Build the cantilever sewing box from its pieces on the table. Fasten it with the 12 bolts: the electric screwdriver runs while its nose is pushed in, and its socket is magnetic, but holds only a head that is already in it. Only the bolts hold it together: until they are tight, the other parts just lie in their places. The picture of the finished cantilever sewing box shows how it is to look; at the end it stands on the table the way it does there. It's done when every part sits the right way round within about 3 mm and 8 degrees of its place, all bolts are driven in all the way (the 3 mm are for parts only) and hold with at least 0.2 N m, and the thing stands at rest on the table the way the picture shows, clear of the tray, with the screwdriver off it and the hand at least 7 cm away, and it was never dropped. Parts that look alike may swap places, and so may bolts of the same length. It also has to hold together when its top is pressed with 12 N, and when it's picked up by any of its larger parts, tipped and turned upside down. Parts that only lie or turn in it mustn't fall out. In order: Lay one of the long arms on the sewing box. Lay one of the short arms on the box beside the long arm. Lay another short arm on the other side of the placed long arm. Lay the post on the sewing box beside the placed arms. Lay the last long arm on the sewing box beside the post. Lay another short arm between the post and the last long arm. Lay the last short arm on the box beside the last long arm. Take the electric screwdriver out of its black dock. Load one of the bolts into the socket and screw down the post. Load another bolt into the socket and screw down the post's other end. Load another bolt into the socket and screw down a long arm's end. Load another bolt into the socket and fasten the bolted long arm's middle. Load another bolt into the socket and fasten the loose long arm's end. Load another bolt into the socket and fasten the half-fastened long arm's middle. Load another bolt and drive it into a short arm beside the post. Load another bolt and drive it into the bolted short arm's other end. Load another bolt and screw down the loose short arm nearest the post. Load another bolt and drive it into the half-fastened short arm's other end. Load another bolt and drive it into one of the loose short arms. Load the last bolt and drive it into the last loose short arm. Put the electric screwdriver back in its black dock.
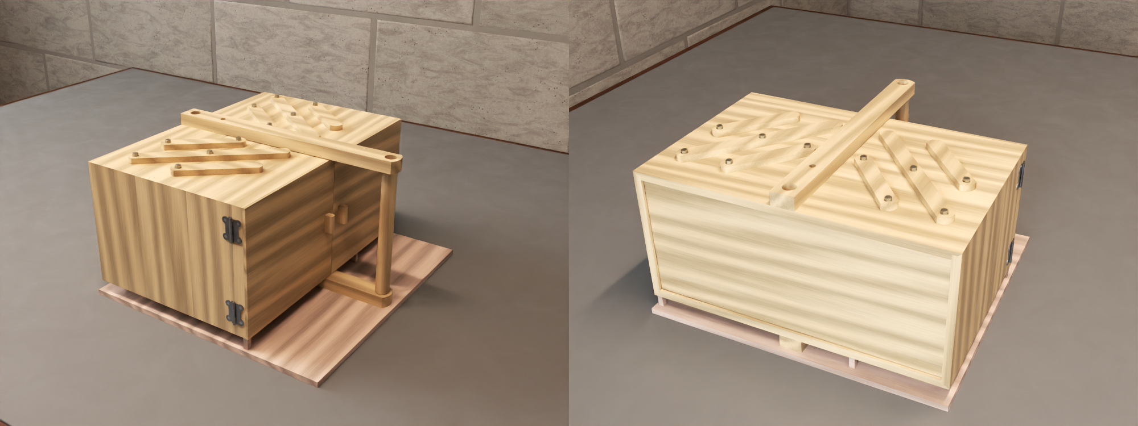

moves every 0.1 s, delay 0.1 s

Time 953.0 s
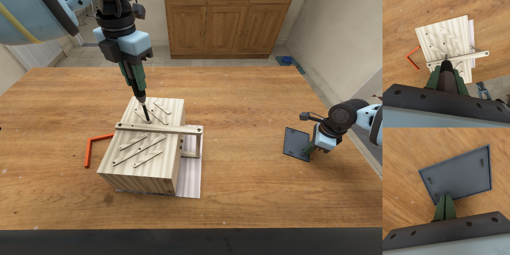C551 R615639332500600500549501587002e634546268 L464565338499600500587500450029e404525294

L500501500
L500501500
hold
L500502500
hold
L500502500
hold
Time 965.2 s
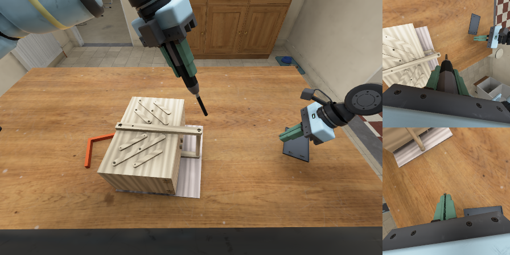C551 R573607326452587512532504595002e640541256 L500553331541591491577460450029e415528300

R458475492504494515500 L537500491497500488500
R460474493505495514500 L527503494499500492500
R464476494505496513500 L519508496500500495500
R472481495504496511500 L512509497
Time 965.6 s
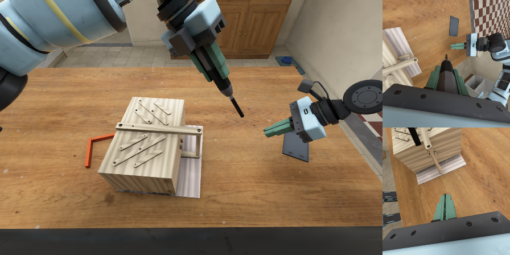C551 R555596323434574513524503597002e640542257 L516553328557581488568445452029e421533302

R480487496502497507500e498498504 L507508498
R489493498501499504500
L500501500
R500501499
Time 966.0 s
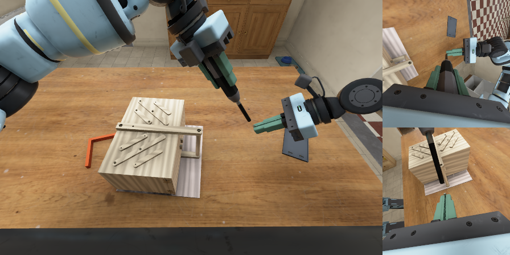C551 R546590322425565514520502598002e639542259 L520556327558580488567444452029e422536302

hold
hold
hold
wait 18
L503502499
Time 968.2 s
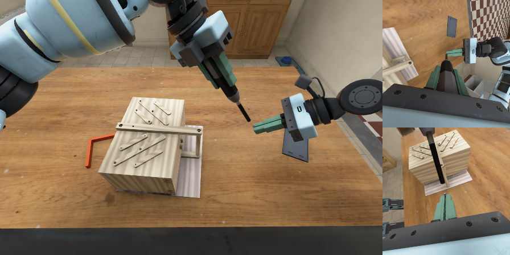C551 R546591322425565514520502598002e639542258 L520556327558580488567444452029e422536302

L506505497
L507506496
L505505497
L504505498
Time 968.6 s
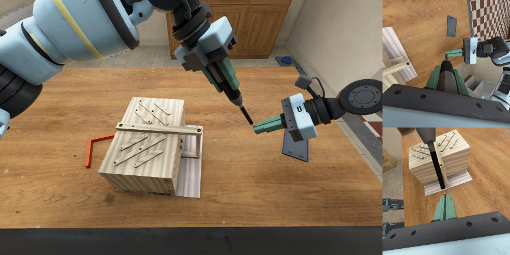C551 R546591322425565514520502598002e639542258 L522558326558580488567444452029e423537303

R500499500 L503504499
hold
hold
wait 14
L502501500
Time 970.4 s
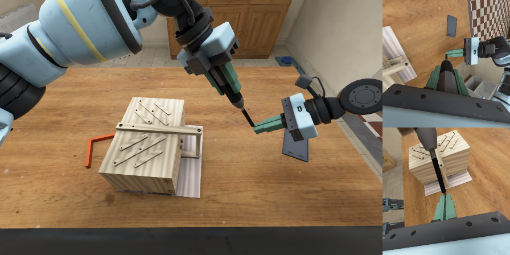C551 R546590322425565514520502598002e639542258 L523560326558580488567444452029e424537303

L504503500
L504504500
L504504500
L503504499
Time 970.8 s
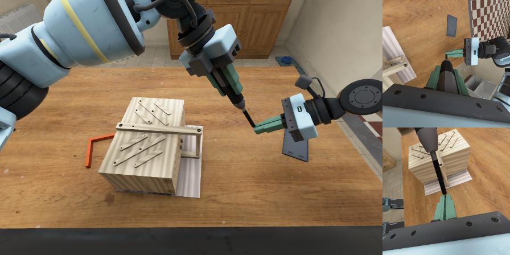C551 R547591322426565514520502598002e639542258 L524561326558580488567444452029e425538303

L502503499
L502503499
hold
L503503499
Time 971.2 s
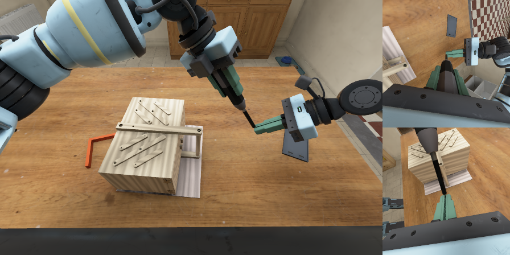C551 R547591322426566514520502598002e639542258 L525562326558580488567444452029e425538303

L503503499
hold
L502503499
L503503499
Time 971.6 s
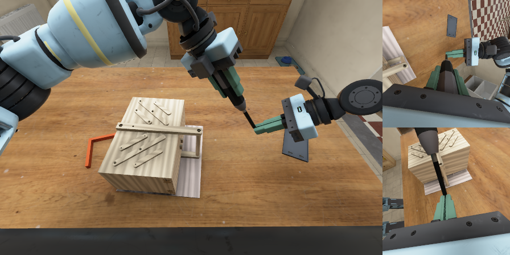C551 R547591322426566514520502598002e639542258 L525562326558580488567444452029e425538303

L503503499
L503503499
hold
L503503499
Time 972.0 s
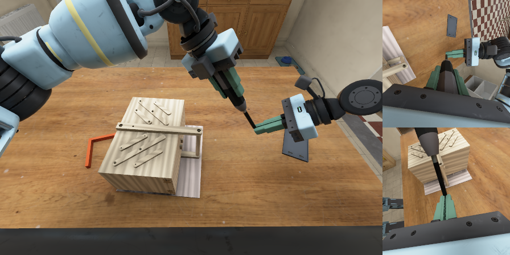C551 R547591322426566514520502598002e639542258 L526563326558580488567444452029e426538303

L503503499
hold
L503503499
L501501499
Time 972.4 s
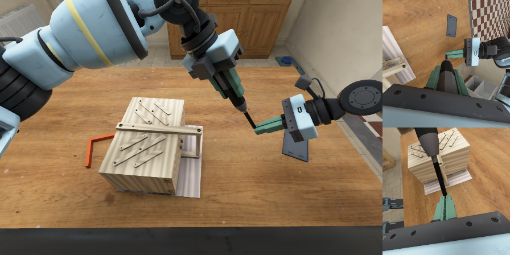C551 R547591322426566514520502598002e639542258 L526563326558580488567444452029e426539303

L499499500
L499499500
hold
hold
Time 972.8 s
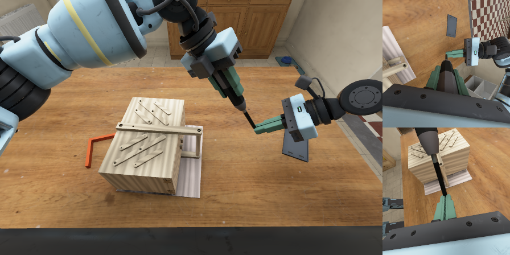C551 R547591322426566514520502598001e639542258 L525562326558580488567444452029e425538303

hold
Le505513501
hold
hold
hold
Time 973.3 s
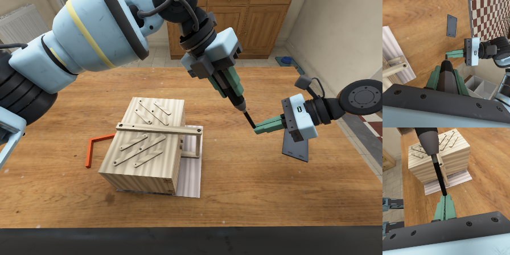C551 R547591322426566514520502598001e639542258 L525562326558580488567444452029e426542303

hold
hold
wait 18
R498498500500499501517
hold
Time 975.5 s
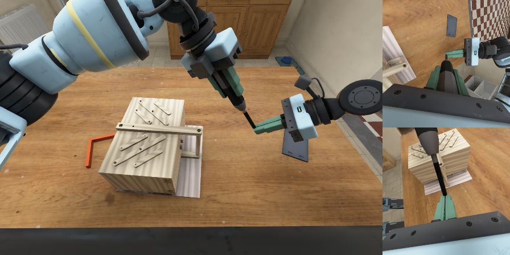C551 R547591322426566514520502598001e639542258 L525562326558580488567444452029e426542303

hold
L501501498499501500500
hold
hold
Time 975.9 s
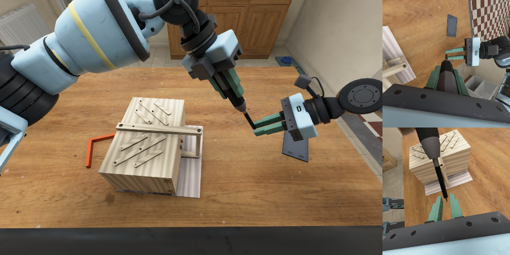C551 R546591322425565513519502598018e639542259 L526563326558580488567444452029e426542303

hold
L498497500
R501499499 L497494501
R503496499 L495491501
R506494498 L492488502
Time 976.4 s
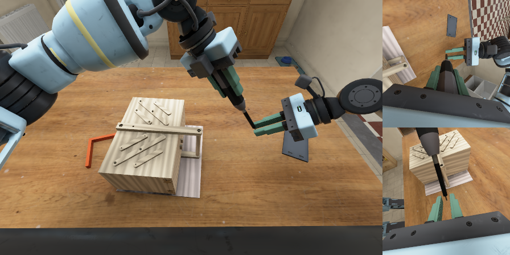C551 R547590322425565513519502598018e639542258 L525562326558580488567444452029e426542303

R510492498 L489486501
R512492498500501499503 L486485501
R517498500499501496500 L480487499500500503500
R522507502498502493496 L472491497501500506500
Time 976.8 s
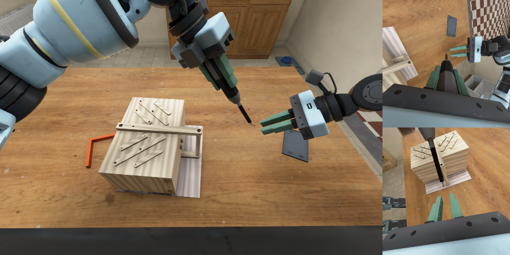C551 R551587321426566513520502598018e641542255 L519556326558581488568444452029e423539303

R527518506497503489500 L462495494502500508500
R531526508496503486493 L455497492502500511500
R534531508495504484500 L451499491502500512500
R538534508494505483500 L450500491503500513500
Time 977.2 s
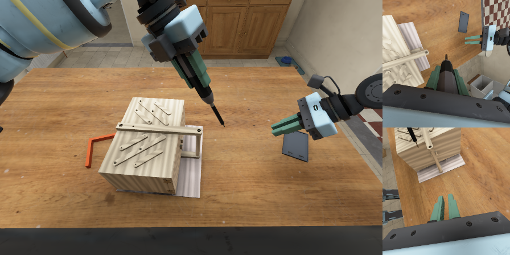C551 R563596324439578513524503597011e641542254 L503554324546588491575456450029e414535300

R538533507494505482500 L449501490503500513500
R537532507495504482500e496497510 L449499490502501513500
R537532508495504482500 L448498490502500513500e473489485
R538532508495504483503 L448497490502500513500
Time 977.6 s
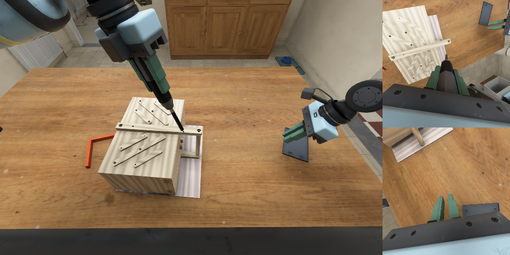C551 R580610326462592509532504595011e640541257 L481554319528596494581473449029e402530295

R538531508495504483500 L449496490503500513500
R537533507495504482496 L451499490502500513500e474484479
R534530507496504484500 L455499491502500512500e475476475
R530529506496504486500 L460502492502500511500e478481477
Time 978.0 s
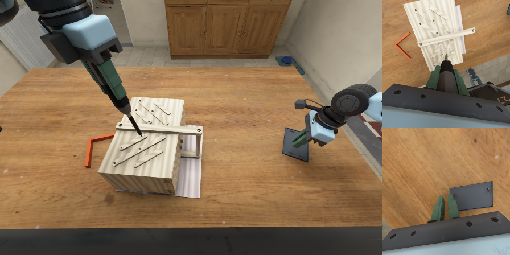C551 R596624330487599503538502592010e637542263 L459553315510599498585490448029e390526287

R521527505497503490500 L471508494501500508500
R513527503498501493500 L483515497500500505500
R506519502 L493513499
R502512501 L498509499
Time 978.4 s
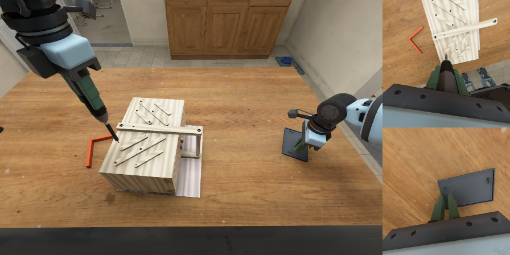C551 R604636332500600499541501591010e633545270 L448558313500600499586500448029e383523280

R500506499 L500504499
L500501500
R500500500
hold
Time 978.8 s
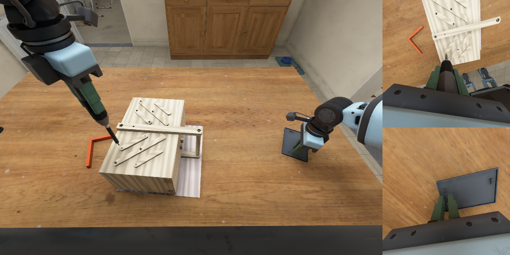C551 R604638332500600500541500591010e632547271 L448560313500600499586500448029e382525280

hold
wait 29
R500502500500501500500 L500503500
R499506500 L501509502
R499508501500501500500 L501511502
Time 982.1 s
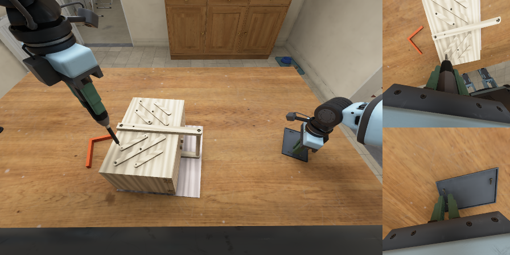C551 R604639333500600500542500591010e632547271 L448562313500600499586500448029e382525280

R499509501 L500509501
R499506501 L499505500
hold
L500499500
